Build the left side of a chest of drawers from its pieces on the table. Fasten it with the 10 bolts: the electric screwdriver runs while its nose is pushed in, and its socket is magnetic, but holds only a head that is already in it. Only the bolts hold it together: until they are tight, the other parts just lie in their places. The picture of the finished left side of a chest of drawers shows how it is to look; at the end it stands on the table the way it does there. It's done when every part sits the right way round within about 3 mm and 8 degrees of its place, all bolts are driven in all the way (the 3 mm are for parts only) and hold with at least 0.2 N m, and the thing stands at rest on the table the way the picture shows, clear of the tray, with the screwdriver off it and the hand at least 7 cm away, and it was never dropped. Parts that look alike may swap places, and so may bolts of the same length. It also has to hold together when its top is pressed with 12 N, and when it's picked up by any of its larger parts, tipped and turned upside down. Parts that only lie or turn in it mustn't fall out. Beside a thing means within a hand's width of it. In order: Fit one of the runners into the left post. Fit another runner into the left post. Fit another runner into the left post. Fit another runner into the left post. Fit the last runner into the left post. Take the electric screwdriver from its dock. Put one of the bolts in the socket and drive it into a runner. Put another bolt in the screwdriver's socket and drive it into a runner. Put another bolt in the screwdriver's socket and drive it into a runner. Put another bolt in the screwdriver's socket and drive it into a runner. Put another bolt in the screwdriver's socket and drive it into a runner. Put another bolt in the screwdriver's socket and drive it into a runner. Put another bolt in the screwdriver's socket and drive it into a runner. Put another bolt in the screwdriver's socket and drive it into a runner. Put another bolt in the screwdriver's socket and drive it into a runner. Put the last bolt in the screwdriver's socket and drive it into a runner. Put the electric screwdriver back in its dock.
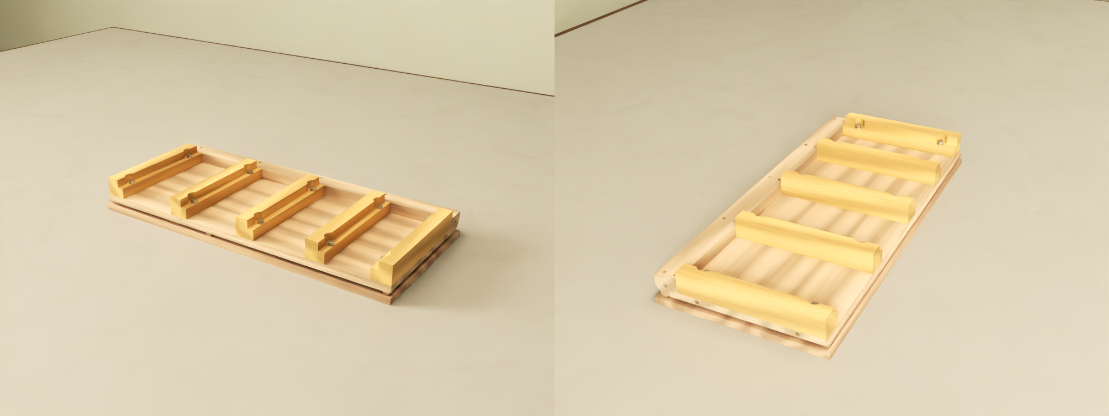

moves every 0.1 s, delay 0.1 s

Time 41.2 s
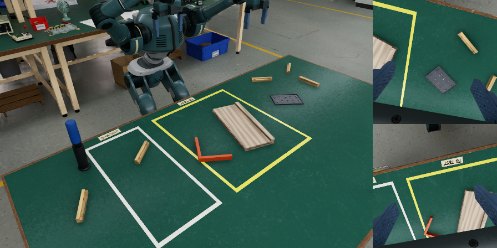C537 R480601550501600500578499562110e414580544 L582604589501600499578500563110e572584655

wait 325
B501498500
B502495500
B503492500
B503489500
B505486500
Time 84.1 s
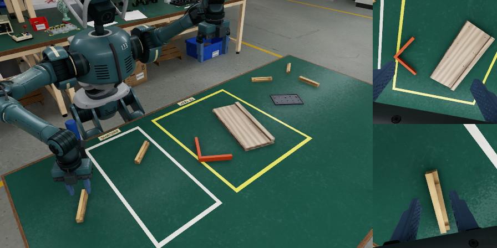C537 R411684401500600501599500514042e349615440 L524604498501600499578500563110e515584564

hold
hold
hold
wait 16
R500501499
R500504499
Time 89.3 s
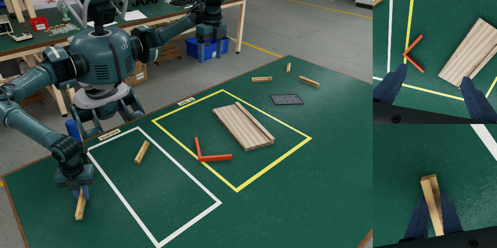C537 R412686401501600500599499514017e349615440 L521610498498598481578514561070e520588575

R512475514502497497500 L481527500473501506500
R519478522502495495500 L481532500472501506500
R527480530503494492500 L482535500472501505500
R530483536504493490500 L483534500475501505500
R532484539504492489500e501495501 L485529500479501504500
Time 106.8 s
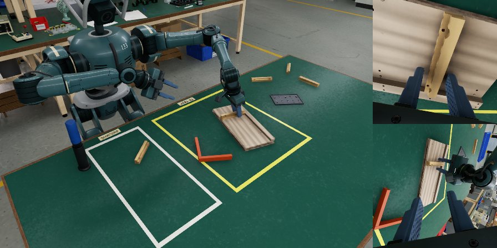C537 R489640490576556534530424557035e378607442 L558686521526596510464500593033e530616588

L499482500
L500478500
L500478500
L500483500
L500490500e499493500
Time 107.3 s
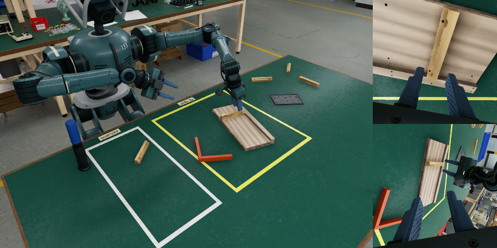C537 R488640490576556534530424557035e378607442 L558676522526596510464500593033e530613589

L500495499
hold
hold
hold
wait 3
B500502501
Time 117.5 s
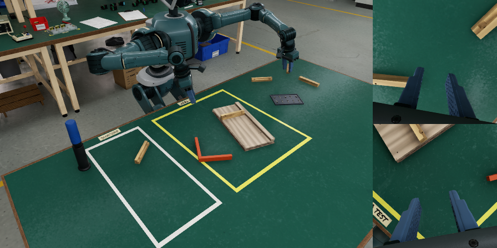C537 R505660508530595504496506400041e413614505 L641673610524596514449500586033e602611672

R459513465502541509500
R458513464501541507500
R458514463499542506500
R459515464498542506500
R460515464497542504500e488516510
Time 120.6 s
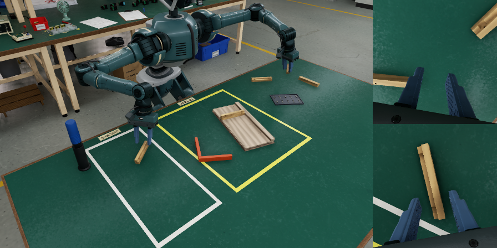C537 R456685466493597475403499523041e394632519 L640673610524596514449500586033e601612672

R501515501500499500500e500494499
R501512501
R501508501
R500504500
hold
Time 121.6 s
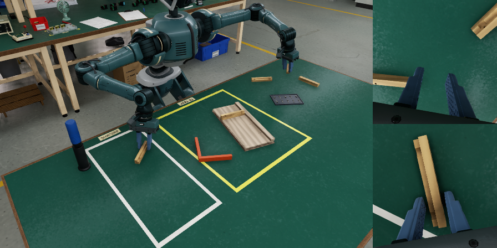C537 R456692466493597475402499522020e395631518 L640673610524596514449500586033e601612672

hold
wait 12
R500499500 L499500499500500500511
R500496500 L496498496499501501500
R501491500 L491495491498503502500
R501483501 L482491483496504503500
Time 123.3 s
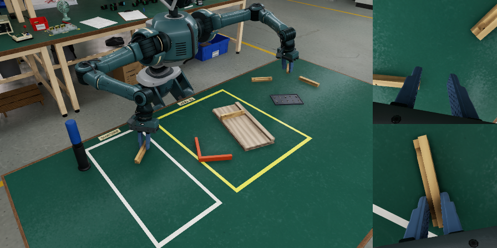C537 R456691466493597475402499522017e394631518 L640673610523596513449500586042e601612672

R503477502501499500500 L474487475494506504500
R509474506504495500500 L469483470492508505500
R517472511507490499500 L466482467491509505500e500492494
R527474518510484498500 L465481466491509505500
R536477523513478497500 L465480466491509505500
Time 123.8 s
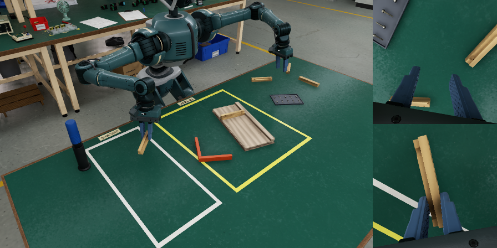C537 R460678469496598480401499514017e396629516 L625665596516599499460508591044e601609670

R541478528515475496500 L466482467491509505500
R543479531515474494500 L466483467490509505500
R542481531515474492500 L465483467490509504500e500494489
R543482530514474491500e525481486 L464482466490509504500
R544482529513474489500 L463481464490509504500
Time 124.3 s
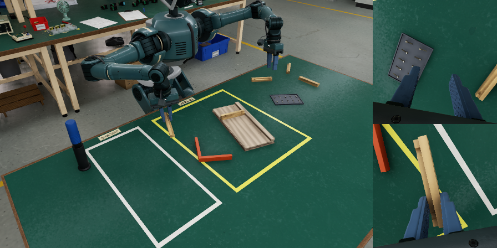C537 R482666484508599508406510469017e407621507 L606655578506598479475521594044e602606664

R544483529512475487500 L464482465490509504500
R544485530512475486500 L464484466489509503500
R544485531512476484500e528489491 L464486468489508503500
R544484530511477483500 L465486467489508503500e498496482
R543483529510478481500 L465486465489509502500
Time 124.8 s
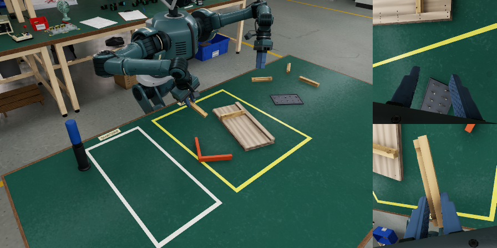C537 R509656503522589541441545433017e426611500 L583645558493591459490540591044e601604652

R543485529510479480500 L464485465489509501500
R542487527509480480500 L465487466489508502500
R538488524508483480500 L465486465488507502500
R532490520506487482500 L465487466488507501500
R522493514504491487500 L468489470489507501500e494498478
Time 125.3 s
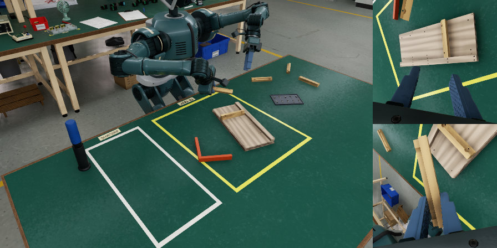C537 R532648517532570564490570429017e442613496 L564638539483580442502559581044e599604638

R512496508503495493500 L474491476491506501500
R506498504 L481493483494504500500
R502500501500500499500 L489497490496502500500
L495498496
hold
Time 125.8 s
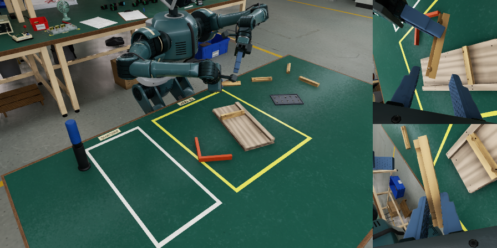C537 R537646521534564569502572431017e444613495 L553634529478573435508568573044e597603632

hold
hold
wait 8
L499501499
L498505496
L496510491
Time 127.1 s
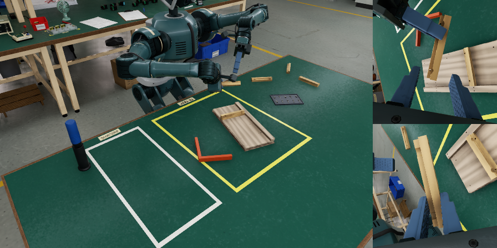C537 R537646521534565568502572431017e444613495 L552635528478572434508568573044e596603631

L495515486501500500500
L494518484
L495517485
L496514488500500500500
L497510492
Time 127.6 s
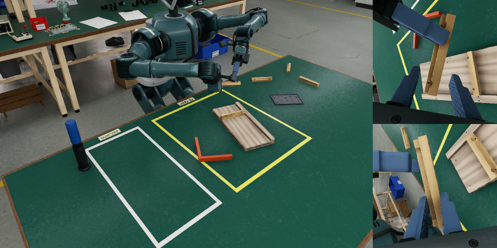C537 R537646521534565568502572431017e444613495 L549643521477573435508568573044e594606624

L498507494
hold
L500501500
L500500500500500500460
L500500500500500500460
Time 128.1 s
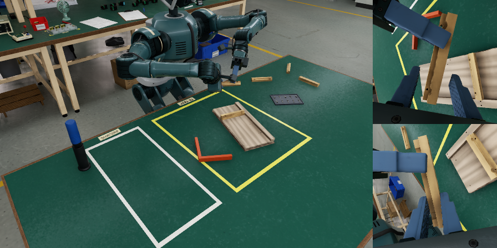C537 R537646521534565568502572431017e444613496 L549645519478573435508568573044e593608622

L500500500500500500460
L500500500500500500465
hold
hold
hold
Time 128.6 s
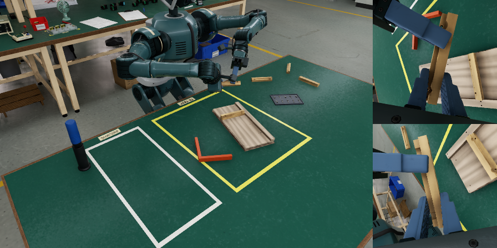C537 R537646521534565568502572431017e444613495 L549645519477573435508568573018e593608622

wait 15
R500500500500500500518
hold
hold
hold
hold
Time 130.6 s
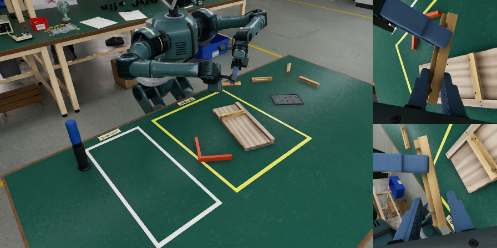C537 R537646521534565568502572431035e444613495 L549645519478573435508567573018e593608622

hold
R499499499
R499498498
R498496495 L500501502502499501500
R497493492 L500503505505498502500
R495489490 L501508510510496504500
R494487488 L502516516516493507500
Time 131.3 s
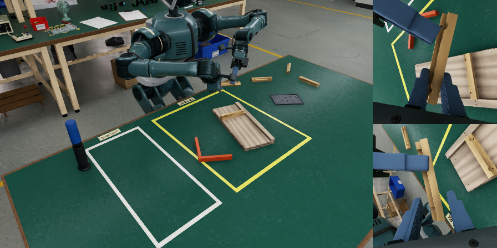C537 R535643517534565568502572431035e443613496 L549647522477577441503561579018e593607621

R494488487 L503524521522489508500
R494489488 L503530525526487508500
R495491490 L502536527528486507500
R497495493 L501541528528485506500e494504489
R499498496 L501541525524486504500
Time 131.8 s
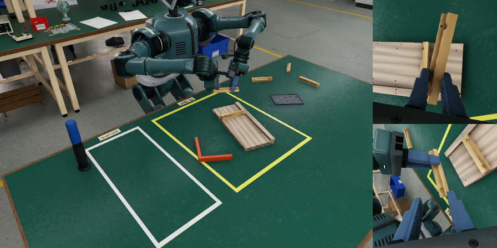C537 R532638511534565568502572431035e443612496 L550664535475594477475516595018e591609617

L501538520518489502500
R500499500 L500534513512493501500
L500527506506497500500
L500519502
L500511500
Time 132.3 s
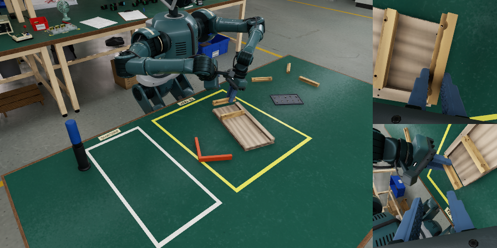C537 R532637511534565568502572431035e443612496 L550681541476597494464497593018e590615613

L500505499500500500500
hold
L500501500
hold
hold
hold
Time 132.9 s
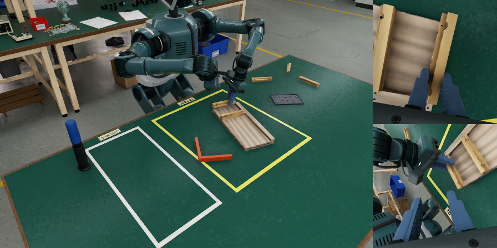C537 R532637511534565568502572431035e443612496 L550682541476597494464497593018e590616613

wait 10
L501501500
L502504500499500499500
L502505500
L501505500
L501504500
L501503500
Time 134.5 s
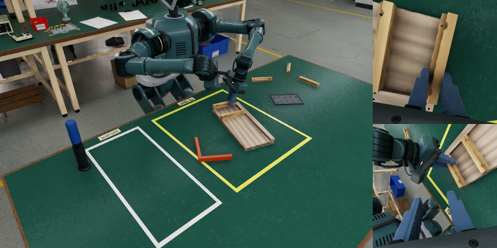C537 R532637511534565568502572431035e443612496 L551684540477597493464498593018e590617613

L502503500
L502502501
L501501501
L501501501
L501502500
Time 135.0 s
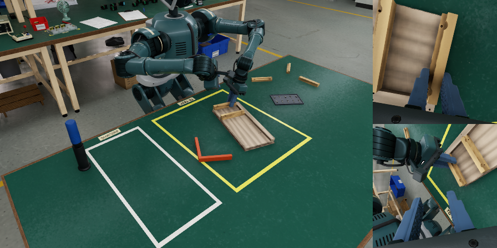C537 R532637511534565568502572431035e443612496 L551685541476597493464498593018e590618614

L500503500
hold
L500502500
L500502500
hold
hold
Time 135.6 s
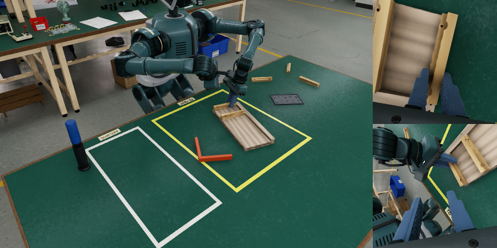C537 R532637511534565568502572431035e443612496 L552686541477597493464498593018e590618614

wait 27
L500501500
L500500500500500500515
hold
hold
L499500500
hold
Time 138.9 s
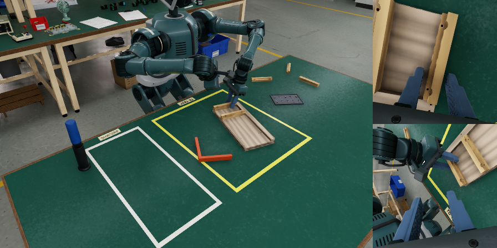C537 R532637511534565568502572431035e443612496 L552686541477597493464498593033e590618614

L500498500
L500495500
L500489500
L501483500500500500509
L504479504
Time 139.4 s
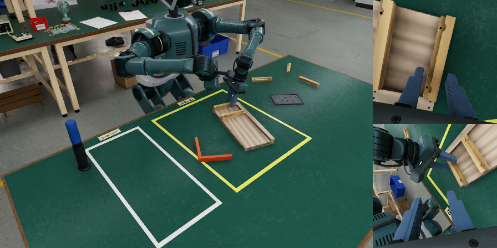C537 R532637511534565568502572431035e443612496 L551683541477597493464498593033e590617614

L507479508500501499500
L514483517500502498500
L521489526500503497500e512488526
L528492534500503497500
L530494538501504497500
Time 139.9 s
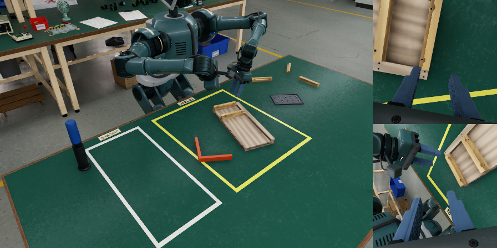C537 R532637511534565568502572431035e443612496 L559674550480598493467500594042e594611622

L530496538501504496500
L532498537501504496500
L532499537501504496500e508496537
L532499538501505496500
L531499538501505496500
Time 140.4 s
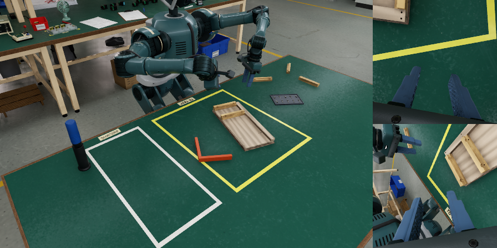C537 R532637511534565568502572431035e443611496 L579672573487599495475502597042e602608648

L531501538502504496500
L532503539502504496500
L532504539501504496500
L532504539501504496500e496504537
L532504539502504496500
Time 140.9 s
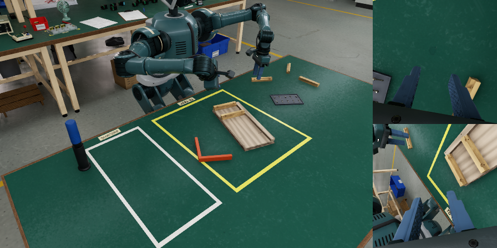C537 R532637511534565568502572431035e443611496 L597673595495600497483502599042e602611670

L531505538502504497500
L531506537501504497500
L526509532501503496500
L521512526502503497500
L514514516
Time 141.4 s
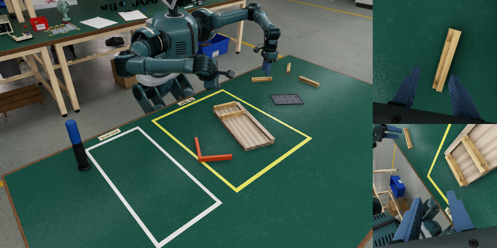C537 R532637511534565568502572431035e443611496 L612678613500600500490500600042e598615686

L507515508500501499500
L503512504
L501508501
hold
hold
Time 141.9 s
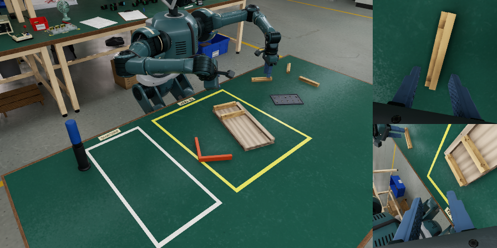C537 R532637511534565568502572431035e443611496 L614683615501600500491500600042e598617687

hold
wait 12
L500502500
L500505500
L500509500
L500514500e501500496
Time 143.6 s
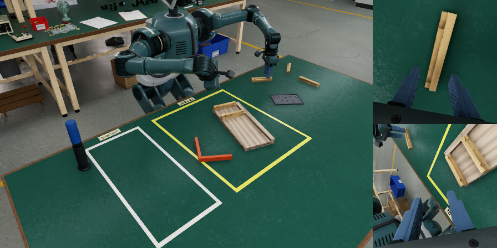C537 R532637511534565568502572431035e443611496 L614684615501600500491500600042e598618687

L500515500
L500510499
L500506499
L500504500
hold
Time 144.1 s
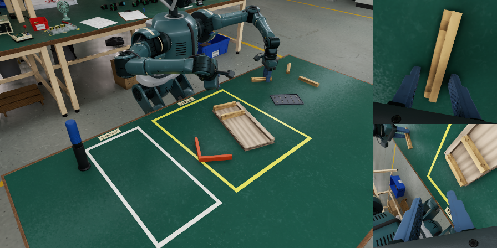C537 R532637511534565568502572431035e443612496 L614690615501600500491500600042e599618686

hold
L500500500501500500460
L500500500501500500460
L500500500500499500462
hold
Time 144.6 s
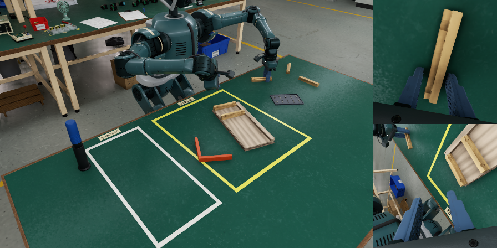C537 R532637511534565568502572431035e443612496 L614691615501600501491499600024e599618685

hold
hold
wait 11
R502499502500499500508 L500498500
R504497505 L499495500
R509495510499498501500 L499489500
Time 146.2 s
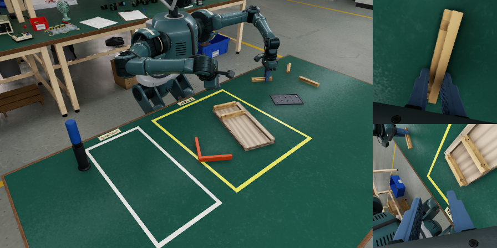C537 R532637511534565569502572431040e443612496 L614690615501600501490500600018e599618685

R516491515497496502500e520488501 L499482499
R523489519497494502500 L498476496499500500500
R527490523497494502500 L494473491496499500500
R528492525496494502500 L489473482493497499500
R528494526496493502500 L483474470490496498500
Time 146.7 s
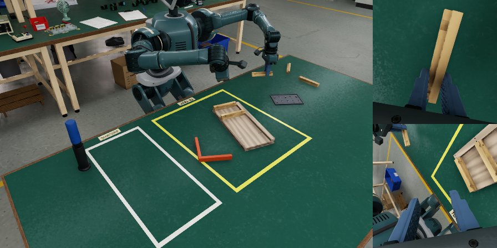C537 R544632521525569568506569428043e460606497 L612678612502600496489504599018e598615687

R528498525497493502500e537489511 L479475461487495498500
R525502521497494502500 L476475458486494499500
R520503517497496502500 L474475457485494499500
R513503510498497501500 L474476457484494499500e503490486
R507502505 L475477457484494500500
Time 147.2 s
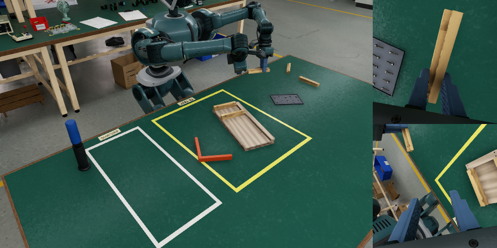C537 R556632532515574566511565425043e474602502 L601666593506597475480526594018e599612681

L476477457484495500500
L476480457484495500500
R500500500 L475483458484495501500e503492478
L475484458484494501500
L474484458483495501500
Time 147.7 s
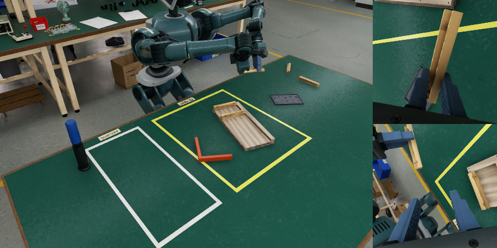C537 R558633534514574566512564425043e477602503 L585654567510583446469555578018e601606667

L475486460484496501500
L479488463486496501500
L483491471489497502500e500499476
L488493482492498501500
L493495490
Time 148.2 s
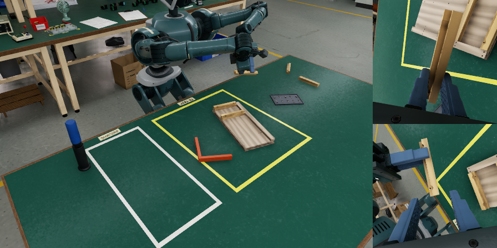C537 R558632533514574566512564425043e477602503 L573647548513568427462571560018e602606654

L497498496498499500500
hold
hold
hold
hold
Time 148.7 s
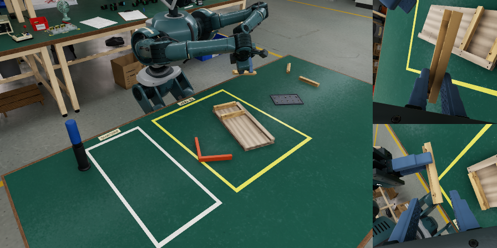C537 R558633534514574566512564425043e477602503 L572647546514565426462573557018e602606652

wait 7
R500502502
R502506506
R503510510
R503514514
R503517515
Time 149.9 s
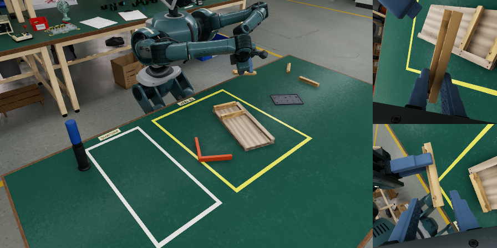C537 R559635536514574566512564425043e477603503 L572647546514565426462573557018e602606652

R503516514
R502513512
R502509509
R502507506
R501503503500499500500
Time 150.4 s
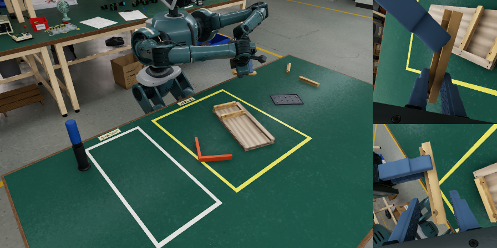C537 R561643543514574566513564425043e478606502 L572647546514565426462573557018e602606652

hold
hold
R500500500500500500460
R500500500500500500460
R500500500500500500460
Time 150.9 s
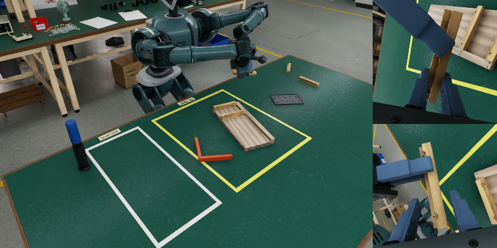C537 R561643544513574566513564425038e479606502 L572647546514565426462573557018e602606652

R500500500500500500466
hold
hold
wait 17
R499500500
hold
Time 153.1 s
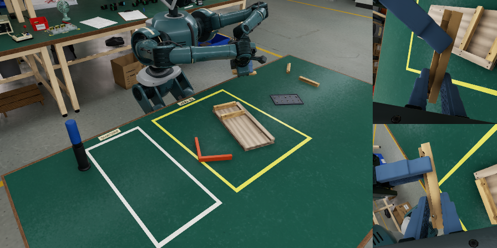C537 R561643544513574566513564425018e479606502 L572646547514565425462573557018e602606653

R500500500
hold
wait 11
L500500500500500500518
hold
hold
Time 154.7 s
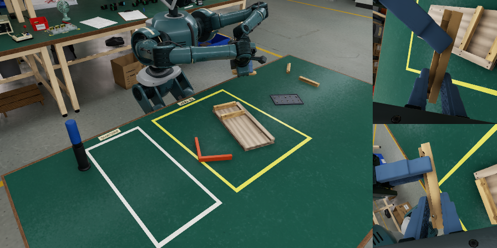C537 R561643544513574566513564425018e479606502 L572647547514565426462573557027e602606653

hold
hold
L500499502
L499497504
R500501496499500499500 L498493509
